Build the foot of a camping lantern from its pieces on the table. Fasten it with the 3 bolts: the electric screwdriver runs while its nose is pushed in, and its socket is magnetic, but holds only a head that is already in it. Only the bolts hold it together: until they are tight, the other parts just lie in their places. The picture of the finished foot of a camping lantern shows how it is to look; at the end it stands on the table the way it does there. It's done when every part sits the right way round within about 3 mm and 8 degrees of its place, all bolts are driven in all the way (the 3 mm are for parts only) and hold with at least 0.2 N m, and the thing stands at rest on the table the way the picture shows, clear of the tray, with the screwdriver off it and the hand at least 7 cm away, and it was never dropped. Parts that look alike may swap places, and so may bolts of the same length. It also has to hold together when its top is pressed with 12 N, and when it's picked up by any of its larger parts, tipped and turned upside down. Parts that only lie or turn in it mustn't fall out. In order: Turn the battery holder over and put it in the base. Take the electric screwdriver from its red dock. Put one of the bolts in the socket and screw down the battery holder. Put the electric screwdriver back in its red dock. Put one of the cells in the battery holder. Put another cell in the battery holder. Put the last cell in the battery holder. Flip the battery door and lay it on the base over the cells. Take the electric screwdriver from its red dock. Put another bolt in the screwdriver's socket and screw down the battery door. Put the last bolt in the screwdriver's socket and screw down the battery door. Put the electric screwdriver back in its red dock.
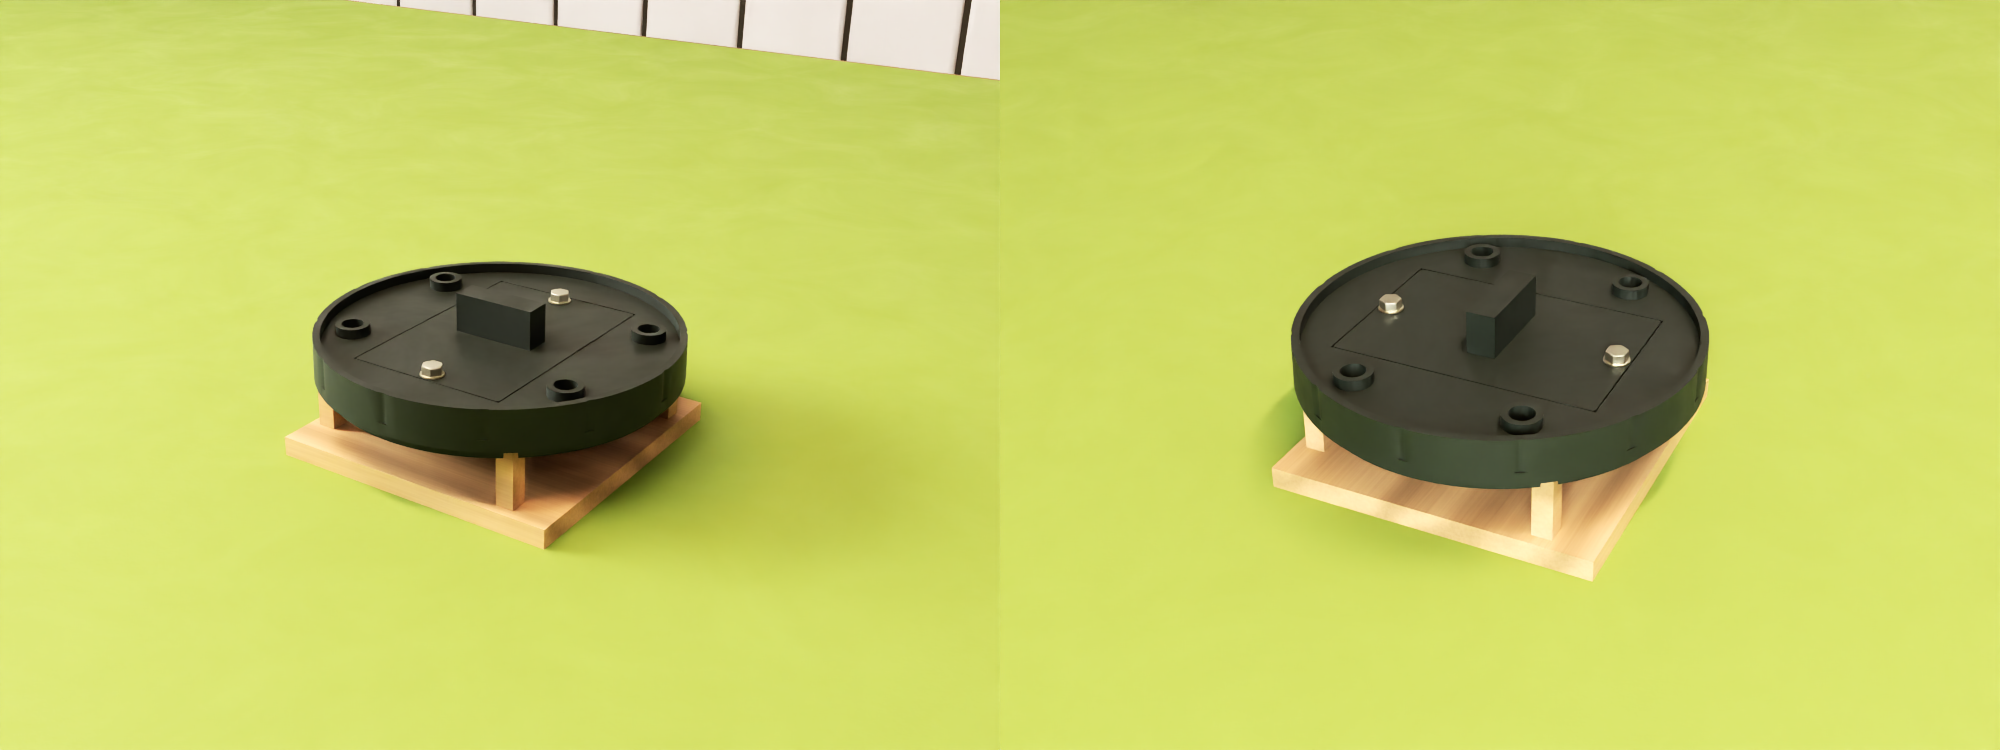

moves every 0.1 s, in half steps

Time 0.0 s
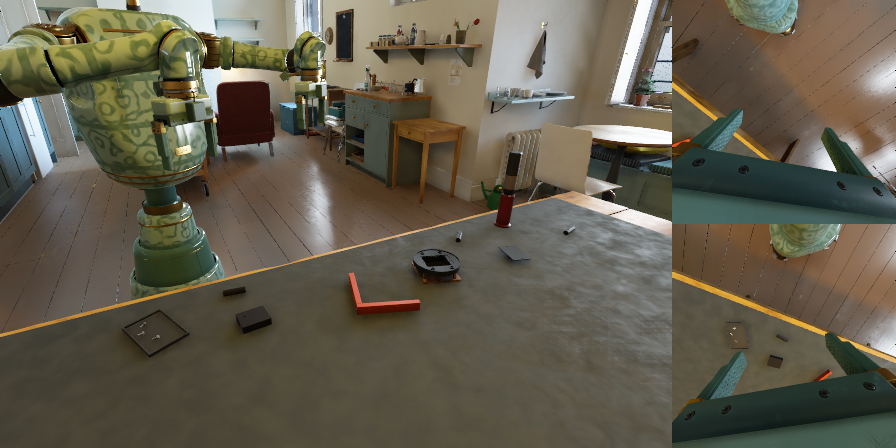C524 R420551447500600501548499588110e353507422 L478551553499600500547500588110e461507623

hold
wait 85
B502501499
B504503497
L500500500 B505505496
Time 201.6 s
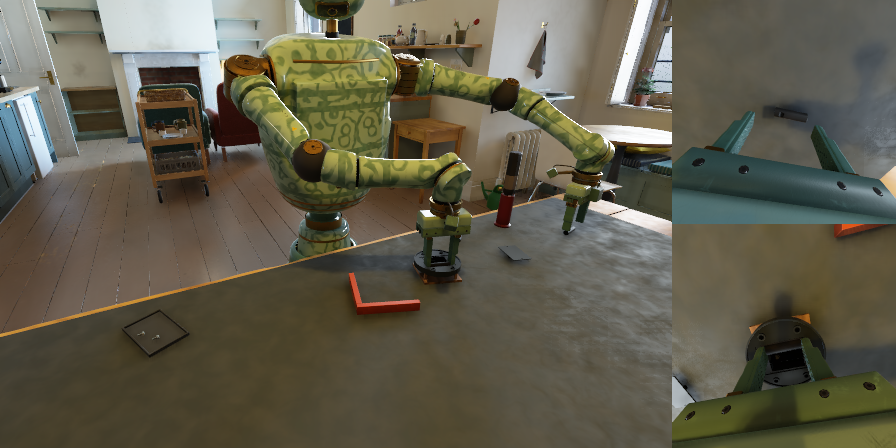C524 R556613446500600500401500488047e484552452 L668615501499600500578500562080e623529549

hold
hold
R500500500
hold
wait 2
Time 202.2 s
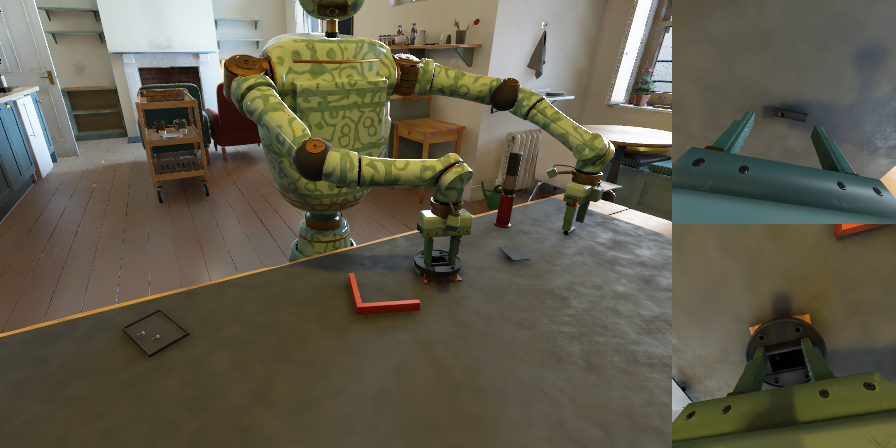C524 R557614446499600500401499488047e485552452 L668615501499600500578500562080e623529549

R498500500500500500515
R498500500500500500504
hold
hold
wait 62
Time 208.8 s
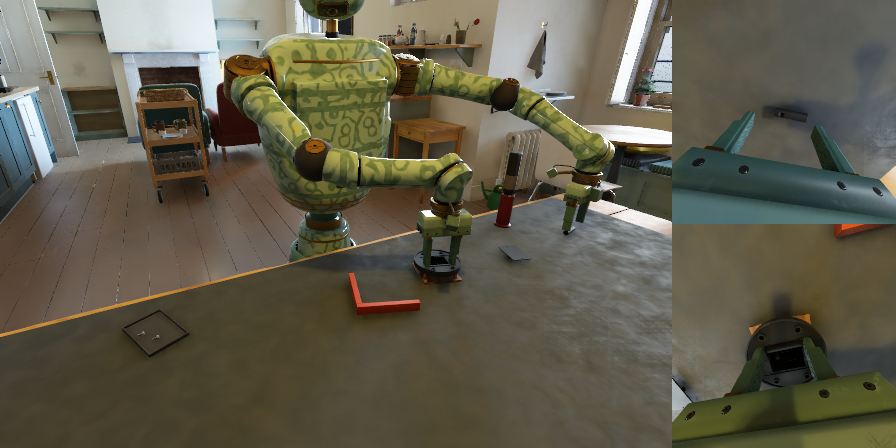C524 R556614446499600500401499488051e485552452 L668615501499600500578500562080e623529549

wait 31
L498498502500498500460
L498500502500498500460
L499502504500500500460
L499504506500500500475
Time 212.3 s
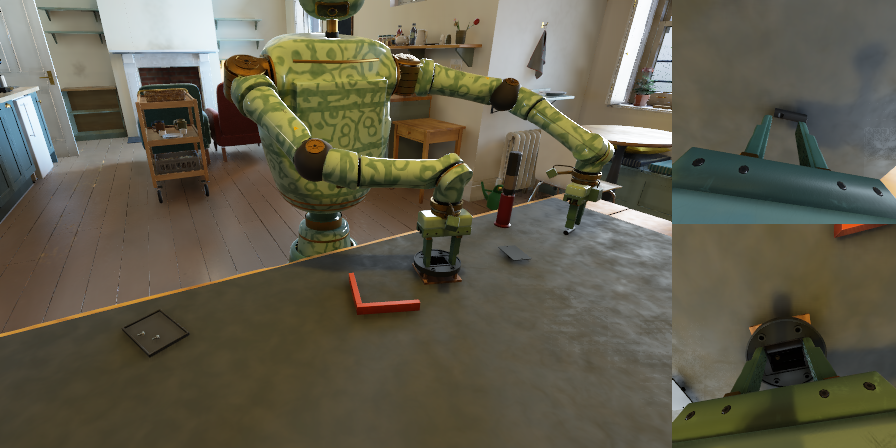C524 R556614446499600500401499488051e485552452 L668615501499600501578500563034e623529550

L497504510
L497504510
L497502508
L497502508
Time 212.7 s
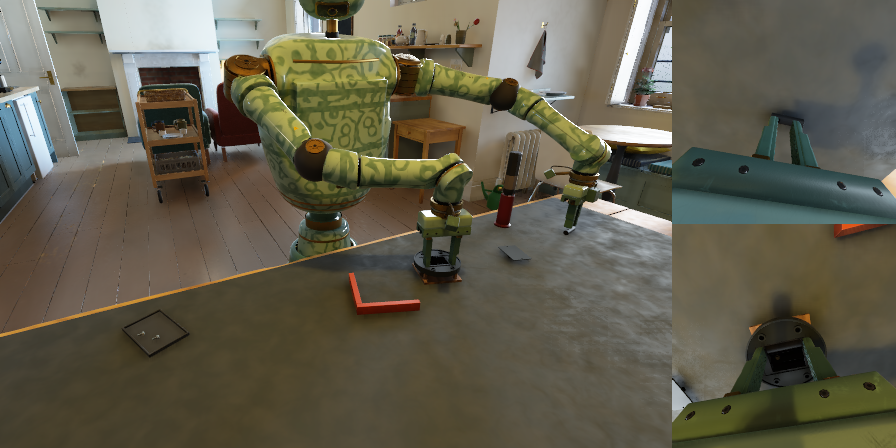C524 R556614446499600500401499488051e485552452 L667616503499600500578500563019e623529552

L497504510500498500500
L497508510
L499508506
L500508500
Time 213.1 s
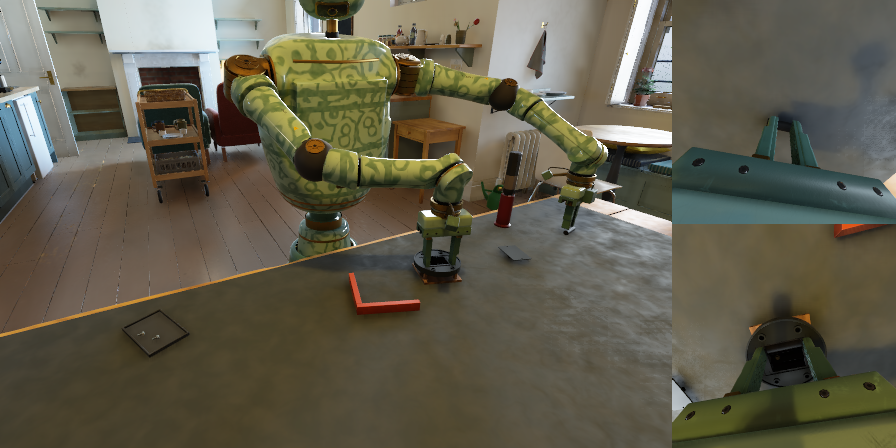C524 R556614446499600500401499488051e485552452 L667618505499600501577500564019e623529553

L501506496
L503502494
L507502489
L508502487e492506471
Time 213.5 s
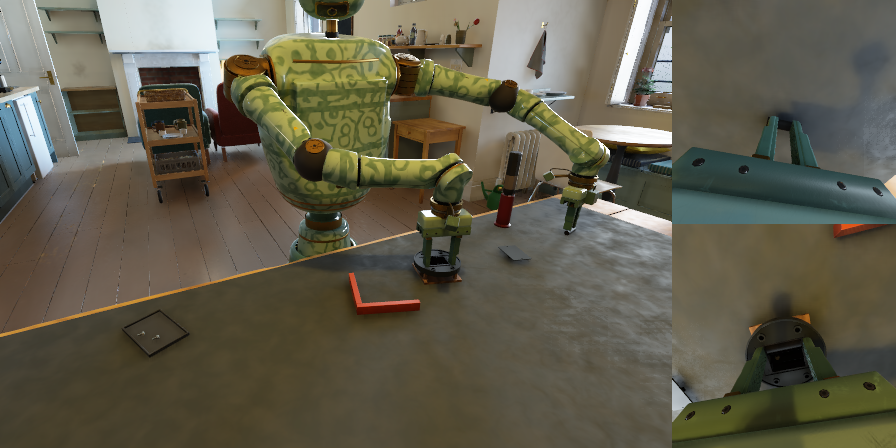C524 R556614446499600500401499488051e485552452 L668618503499600500577501564019e623530550

L510502485
L510502485
L508502485
L507502489
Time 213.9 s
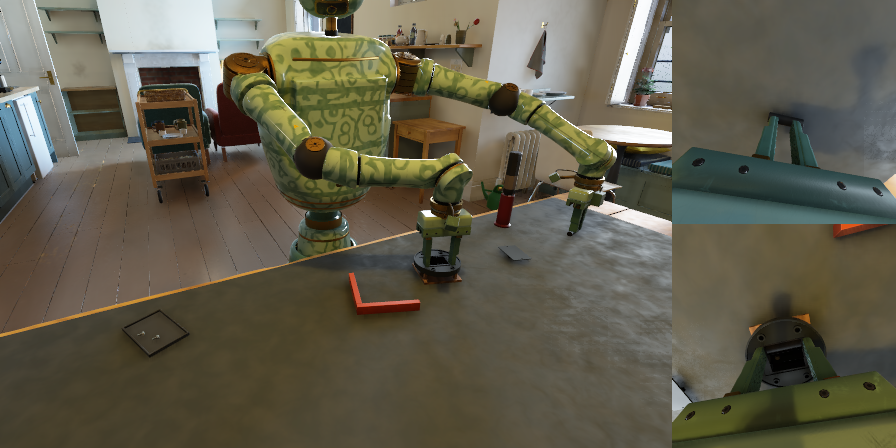C524 R556614446499600500401499488051e485551453 L670618500499600501577500564018e621532544

L505500493
L502498498
L500494500
L500490500
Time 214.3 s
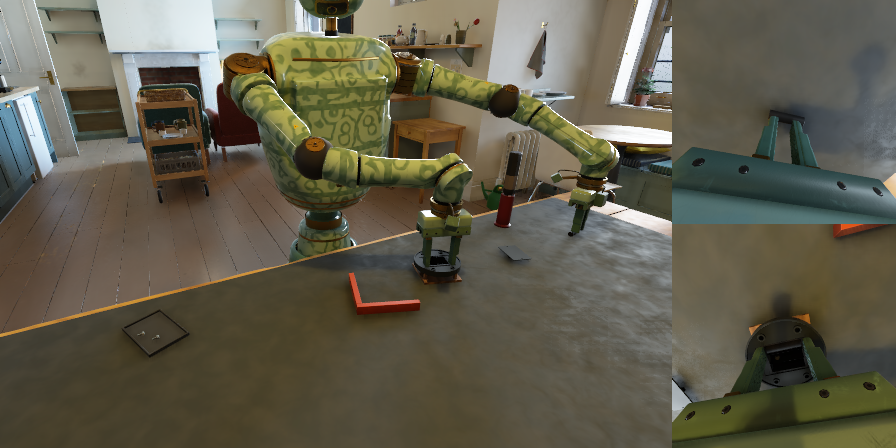C524 R556614446499600500401499488051e485551453 L671618499499600501577501564019e620533543

L498490498
L496492497
L496494497500500500540
L498492496500500500540
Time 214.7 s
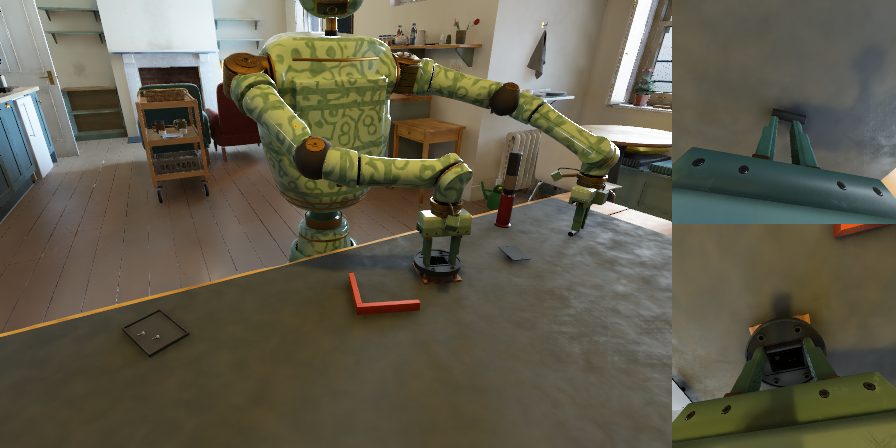C524 R556614446499600500401499488051e485551453 L670616499499600501577500564024e621531543

L498492496500500500540
L498492496500500500525
hold
L498498500
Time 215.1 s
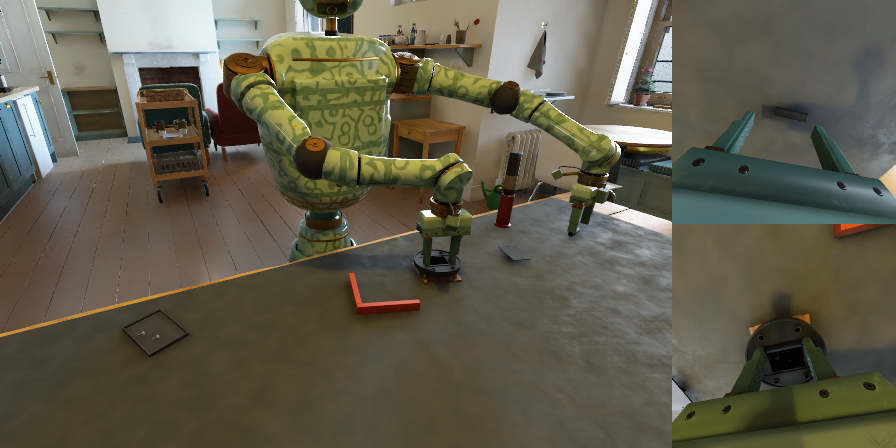C524 R556614446499600500401499488051e485551453 L670615498499600501577500564080e621531544

hold
hold
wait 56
L500498500498500500480
L500500502496500499500
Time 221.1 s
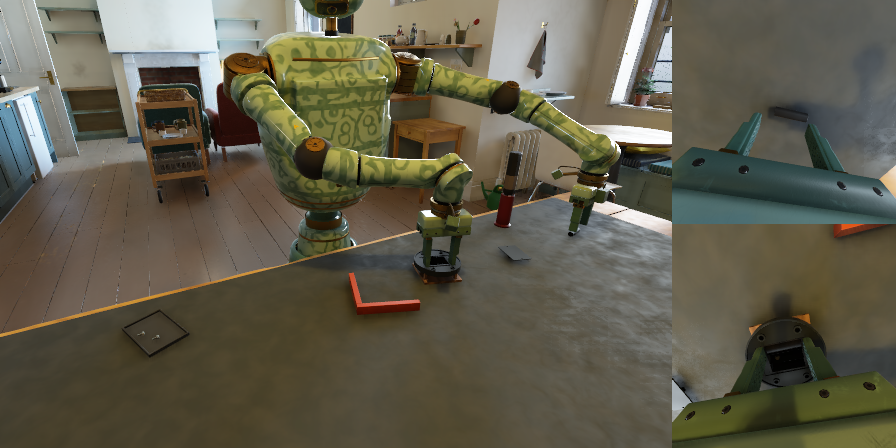C524 R556614446499600500401499488051e485551453 L670615498499600500577501564060e621530544

L499502506493500495500
L497506510486500488500
L498506514480502484500
L498508514480502484500
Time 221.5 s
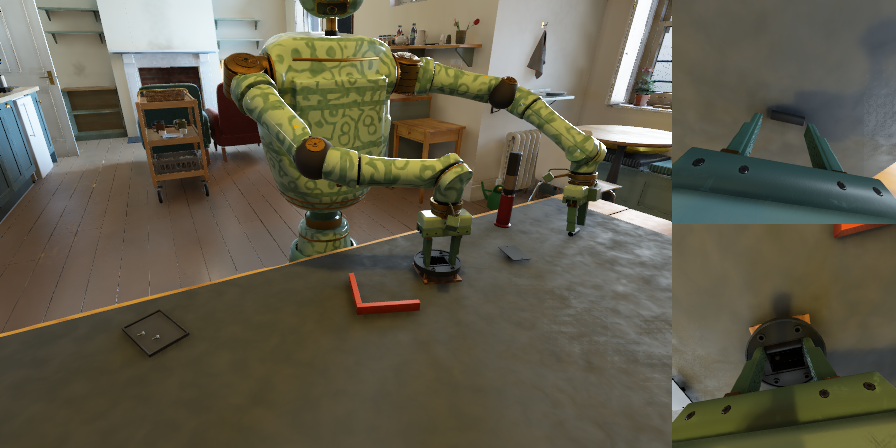C524 R556614446499600500401499488051e485551453 L670616500508599489578501563060e623528554

L499510510482500488500
L499510504489500493500
L500510502496502497500
L502508500498500498500
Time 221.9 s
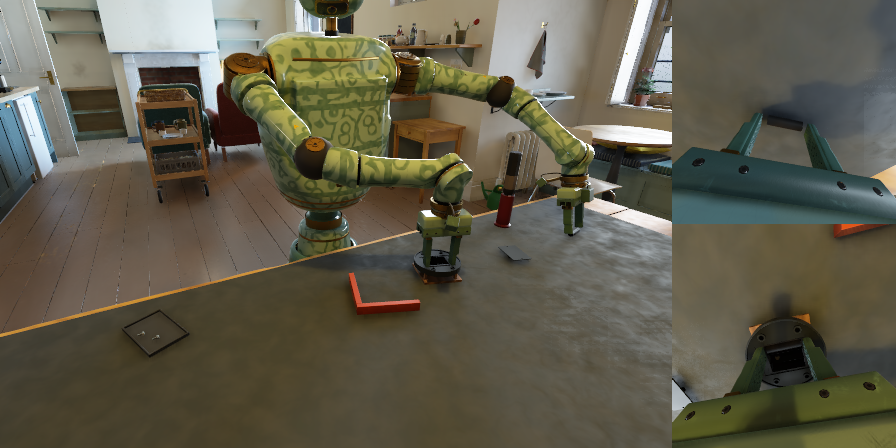C524 R556614446499600500401499488051e485551453 L670619501513598482578501562060e623528561

hold
L500500500
L498500500500500500484
hold
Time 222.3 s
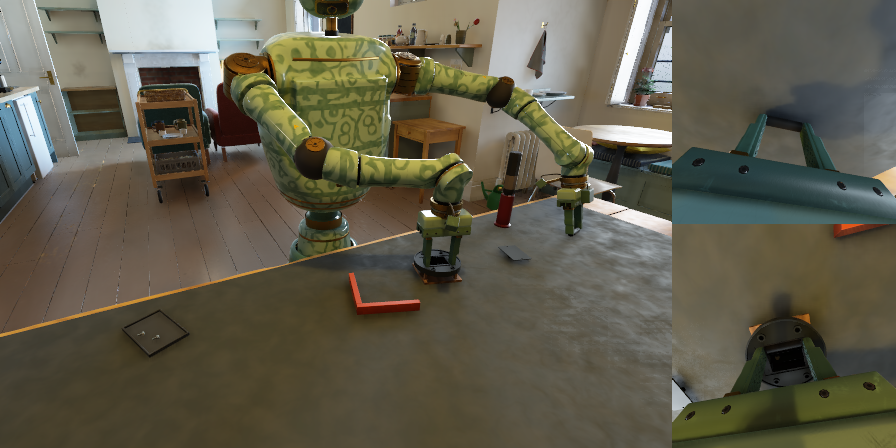C524 R556614446499600500401499488051e485551453 L670619501513597482578501563048e623528560

hold
hold
L500498500500500500495
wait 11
R500498500 L498498500500502500500
R498494500 L498494500
R490486499 L494486497502506500500
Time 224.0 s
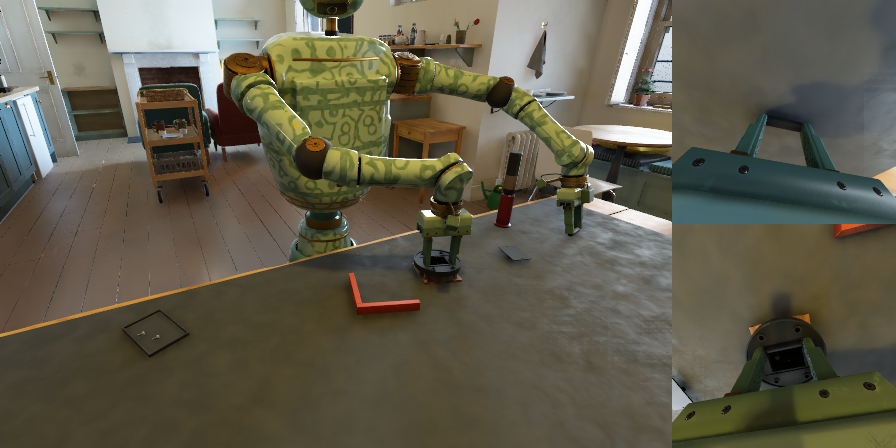C524 R556613446499600500401499488051e485551453 L670619501513598482578501562048e623528561

R477478497 L487476494504516498500
R459474493 L479466493504526498500
R438472487 L468458488506538497500
R421472483 L460454485507548495500e504474514
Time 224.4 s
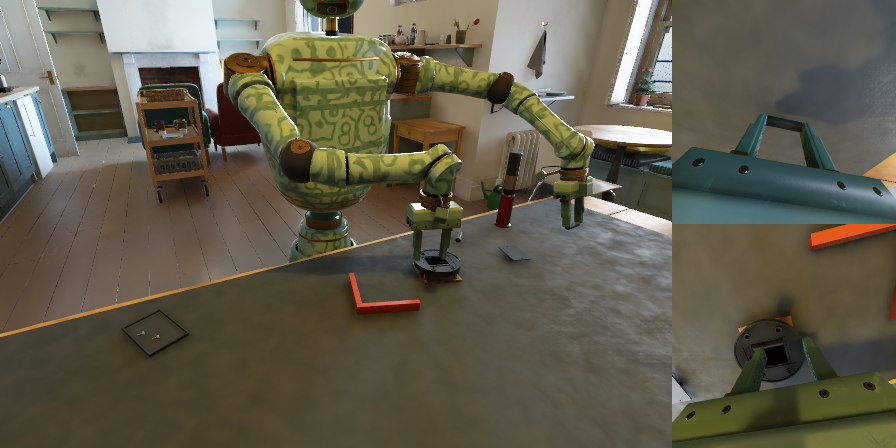C524 R548608444499600499401499488051e475551446 L666612499512598483589498546048e624525564

R411474481 L451456480509554495500
R405476479 L447466478509558495500
R403478482 L442476475509560495500
R401478484 L438486473510560497500
